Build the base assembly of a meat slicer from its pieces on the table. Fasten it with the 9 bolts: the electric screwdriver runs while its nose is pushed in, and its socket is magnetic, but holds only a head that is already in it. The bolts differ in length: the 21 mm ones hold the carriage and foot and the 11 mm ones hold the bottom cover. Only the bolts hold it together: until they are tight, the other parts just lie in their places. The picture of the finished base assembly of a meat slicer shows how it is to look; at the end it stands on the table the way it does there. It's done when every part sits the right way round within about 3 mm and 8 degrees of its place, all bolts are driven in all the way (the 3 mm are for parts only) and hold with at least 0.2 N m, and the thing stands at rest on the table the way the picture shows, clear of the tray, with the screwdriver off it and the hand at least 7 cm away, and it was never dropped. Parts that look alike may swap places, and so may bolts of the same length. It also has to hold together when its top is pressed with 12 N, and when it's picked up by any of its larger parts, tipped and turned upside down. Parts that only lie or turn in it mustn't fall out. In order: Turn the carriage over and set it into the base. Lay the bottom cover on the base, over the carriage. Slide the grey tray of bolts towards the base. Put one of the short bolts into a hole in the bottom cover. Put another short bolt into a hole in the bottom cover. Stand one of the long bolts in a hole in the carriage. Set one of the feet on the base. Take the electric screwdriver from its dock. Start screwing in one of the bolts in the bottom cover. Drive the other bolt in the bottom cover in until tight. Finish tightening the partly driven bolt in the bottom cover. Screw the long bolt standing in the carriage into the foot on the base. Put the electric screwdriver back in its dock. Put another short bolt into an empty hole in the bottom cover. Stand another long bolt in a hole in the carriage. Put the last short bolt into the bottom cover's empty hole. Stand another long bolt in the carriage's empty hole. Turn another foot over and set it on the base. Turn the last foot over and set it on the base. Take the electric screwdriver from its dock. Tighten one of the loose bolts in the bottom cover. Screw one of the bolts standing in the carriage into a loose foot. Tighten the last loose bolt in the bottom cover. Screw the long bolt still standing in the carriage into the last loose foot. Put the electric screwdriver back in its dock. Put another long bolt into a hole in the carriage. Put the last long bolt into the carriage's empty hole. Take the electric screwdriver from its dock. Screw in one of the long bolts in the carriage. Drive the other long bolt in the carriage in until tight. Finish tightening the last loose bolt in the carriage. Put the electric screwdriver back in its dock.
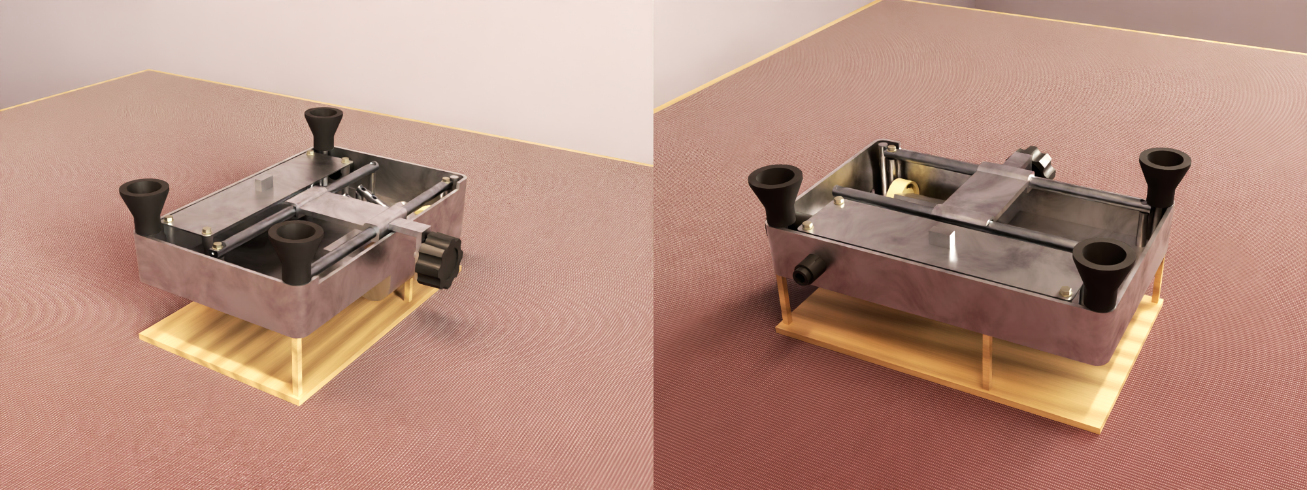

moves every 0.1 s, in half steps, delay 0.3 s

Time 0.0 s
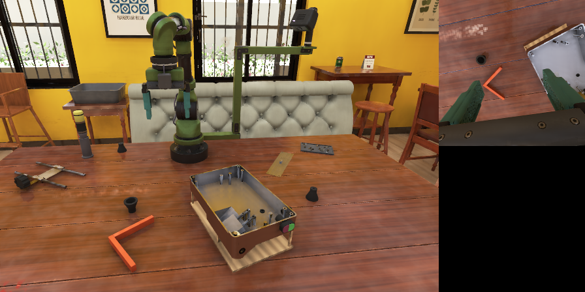C524 R464557426500600500599500513094e466501504

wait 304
R498502500500502500460
R489506504500506500460
R476512511500512500460
R459522520500522500500
R444532525500530500460
R428542530500538500468
R419548534500542500500
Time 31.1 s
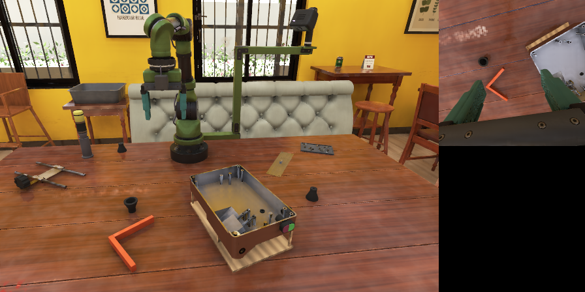C524 R462558427500600501600500508080e466501505

R415548535500544500500
R415548535500544500500
R415548537500544500500
R415548537500544502500
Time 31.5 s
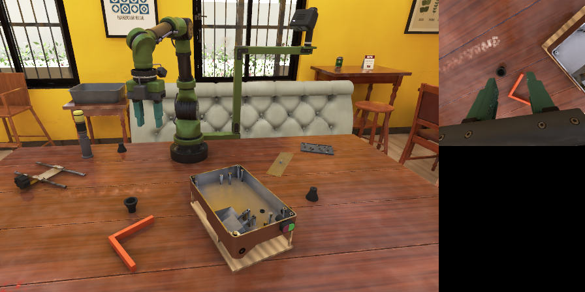C524 R447567434501600500598499480039e465500509

R415548537500544502500
R417550536500544500500
R415550537500544500500
R416548539500544502500
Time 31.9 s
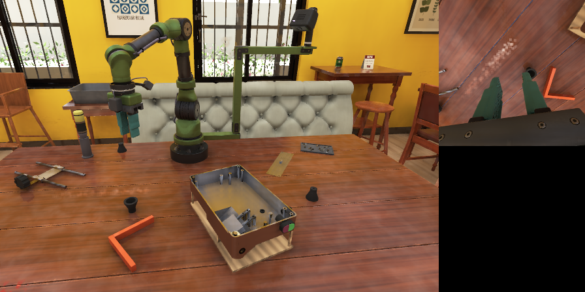C524 R428578442501600500586500448034e463500508

R416548539500542502500
R415550537500542500500
R415548535500544500500
R415548533500544502500
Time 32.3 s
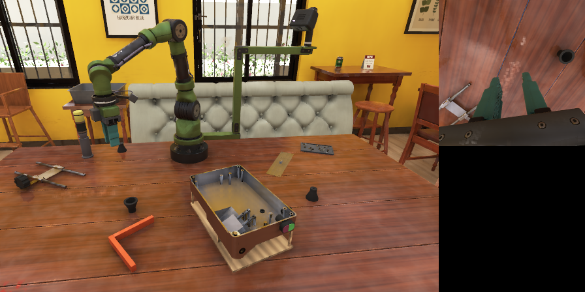C524 R409589450501600500563500422034e458502502

R415548533500544502500
R417548534500544500500
R417548536500544500500
R415548537500544502500
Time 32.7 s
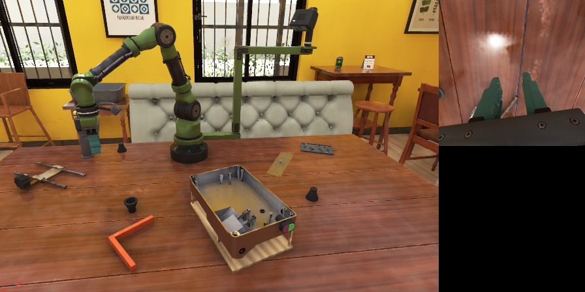C524 R390600458501600500534500406034e449506492

R415548537498544502500
R419546534498542502500
R426542530500538502500
R440536526500532500500
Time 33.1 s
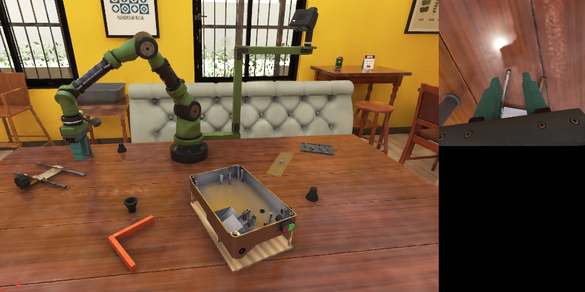C524 R371611466501600501500501400034e435514484

R457524519500522500500e468536484
R473514509500514502500
R488506502
R496502501
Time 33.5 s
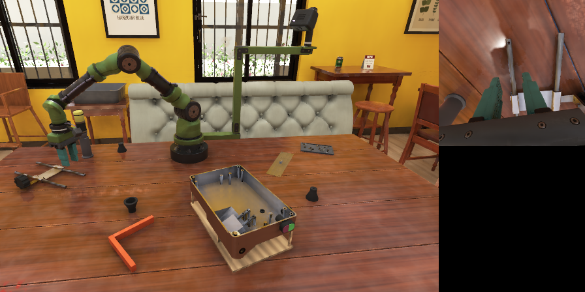C524 R355621474501600500470500405034e422525481

hold
R500500500
hold
hold
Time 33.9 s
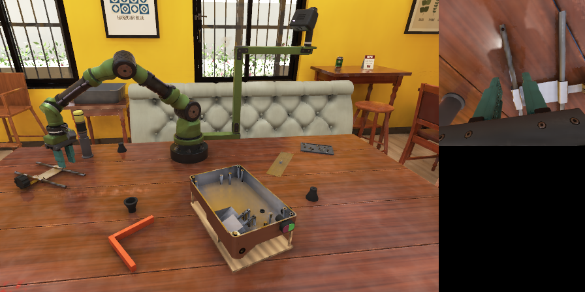C524 R352623475501600500464500407034e420528479

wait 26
R500504500
R500510500
R500518500
R498524500e494516489
R498528500e494522481
R498528498498498500500
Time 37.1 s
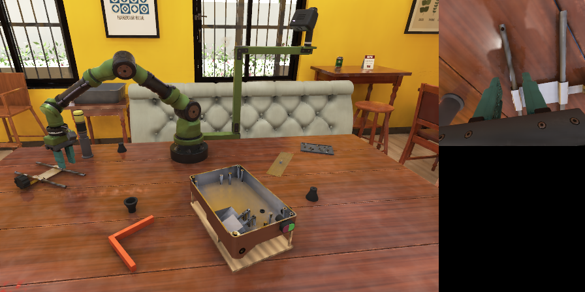C524 R352624475500600500465500406034e420529479

R498522500
R500514500
hold
R500502500
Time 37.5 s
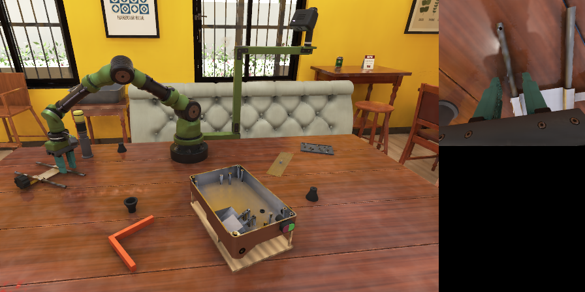C524 R351629475501600500465500406034e418532476

R500500500500500500466
hold
R500500500
hold
hold
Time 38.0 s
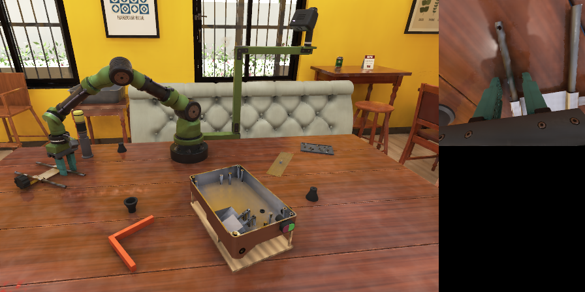C524 R351631475501600499465500406034e417533476

hold
hold
hold
hold
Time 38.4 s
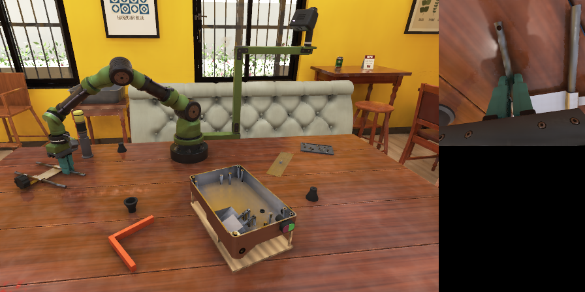C524 R351631475501600499465499406010e417533476

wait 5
R502500500
R507500495
R516500489
R530498478
R541498470
R546498465
R550498462
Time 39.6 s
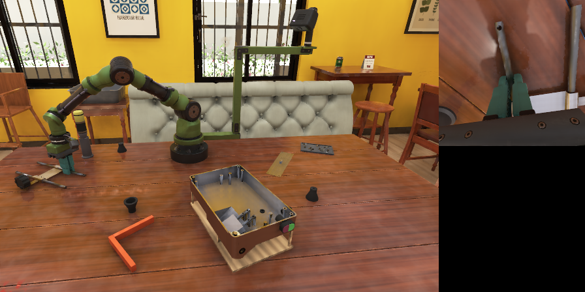C524 R353631474500600500464500407010e418532475

R550500462
R552500462
R554500461
R552500463
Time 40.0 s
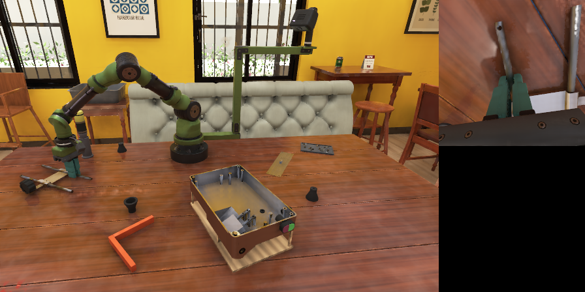C524 R362631467500600500464500407010e426529472

R545500469
R538500474
R527500483
R515500491502498498524
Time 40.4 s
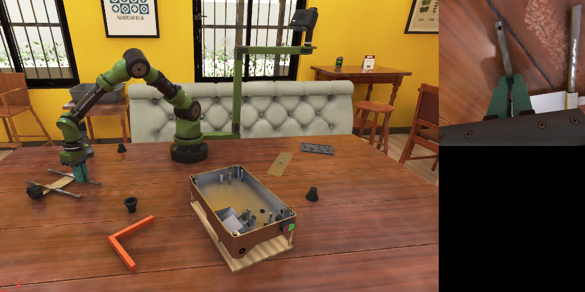C524 R374631458500600499464500407010e434525469

R507500497
hold
hold
R498500500
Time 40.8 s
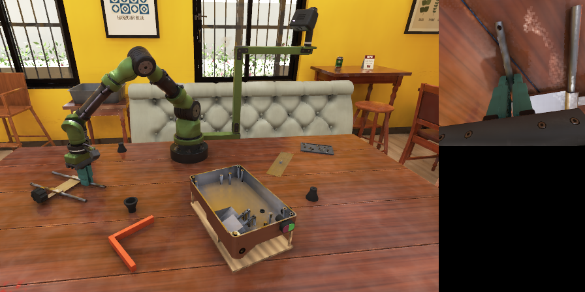C524 R379631455501600500464500407010e438524468

hold
hold
hold
hold
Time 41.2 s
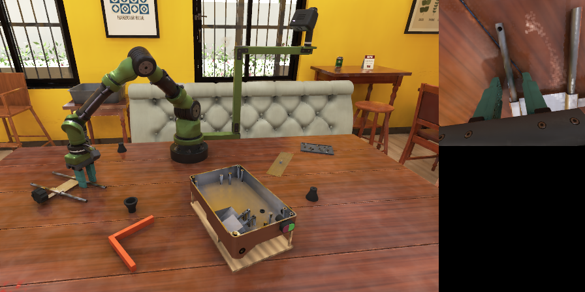C524 R380631454501600500465501406034e438524468

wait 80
R500496500
R500488500
R500476498500502500500
R497462496500506500536
R490448490500514500500
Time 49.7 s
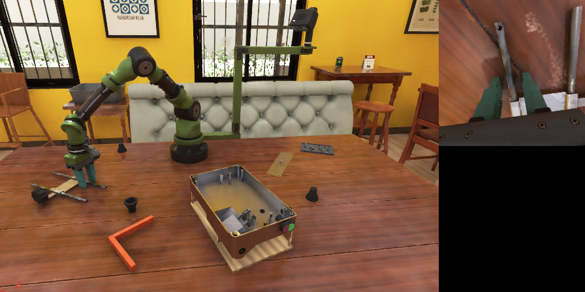C524 R380631454501600500465501406034e438524468

R484440481500526500500
R476436472500544500500
R470436461500558500500
R464444452500566500500
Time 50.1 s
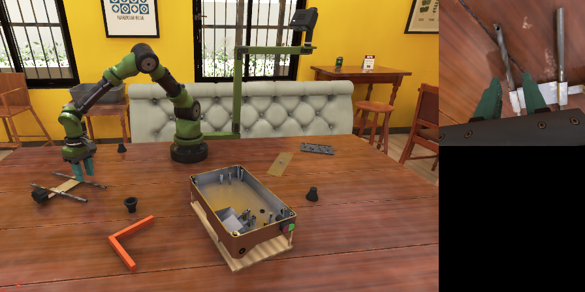C524 R379623453501600500460500408034e440521469

R462452448500572500500
R461462446500574500500
R460472449500574500500
R460484449500574502500
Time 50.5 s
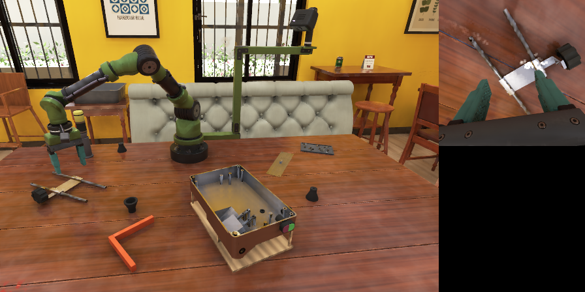C524 R372609445501600500426501432070e441524466

R460494449498574502500
R464504452498568500500
R468512459498560500500
R474514470498544500500
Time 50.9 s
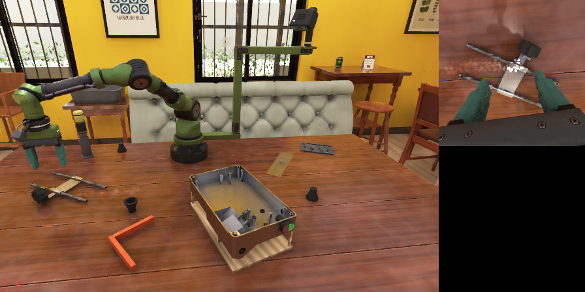C524 R363602433501600501401501484070e435535460

R482512481500528500500
R490508490500516502500
hold
hold
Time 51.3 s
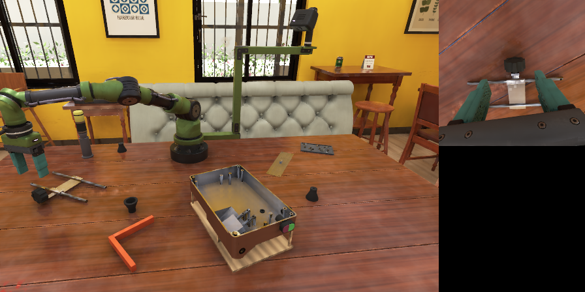C524 R356604424501600500404501528070e426547458

hold
hold
hold
hold
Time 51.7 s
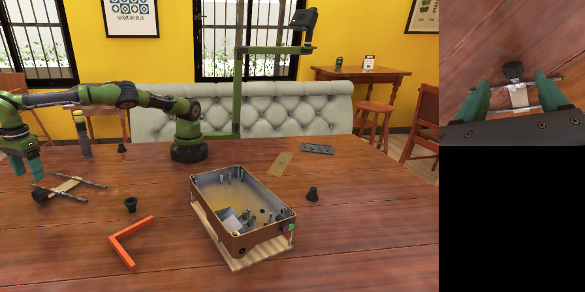C524 R355605423500600500406500535070e425549458

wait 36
R500502500
R500508502
R501518504
R501532506
R502544508e508514488
R502550508500502500500
R502550508
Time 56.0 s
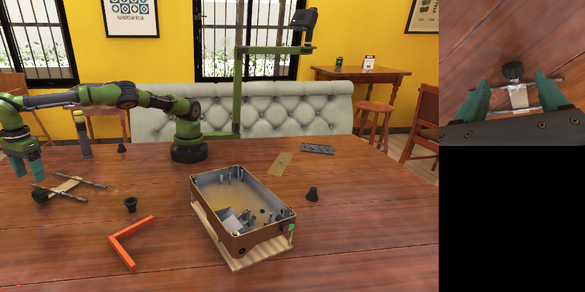C524 R355607424500600500406500535070e425549457

R501546506
R498538502
R498530500
R500526502
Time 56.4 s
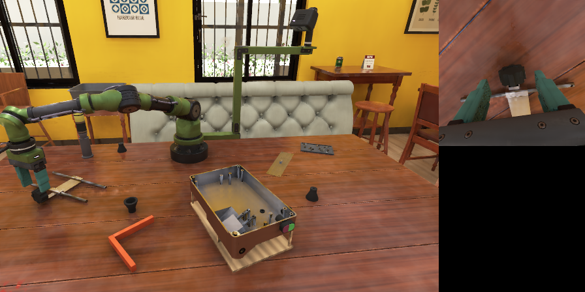C524 R355617425500600500407500536070e427552455

R500518502
R500510500
hold
hold
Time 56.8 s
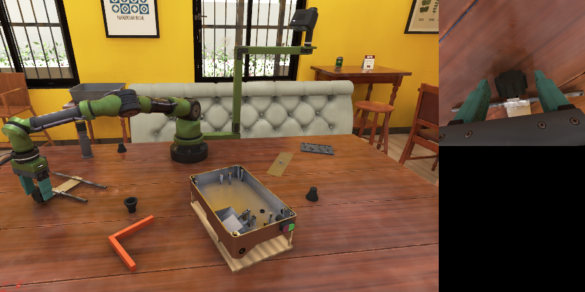C524 R355625426501600500407500536070e427555454

R500500498500500500497
hold
hold
hold
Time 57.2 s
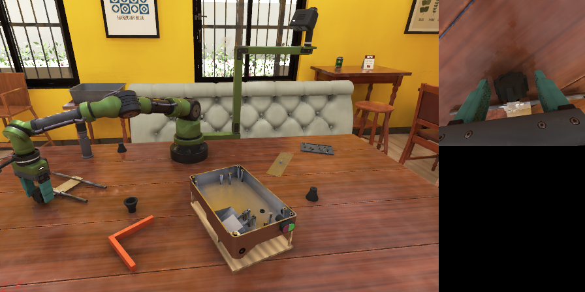C524 R355626426500600500407500536070e427555453

hold
R500500502500500500497
hold
R500500500500500500497
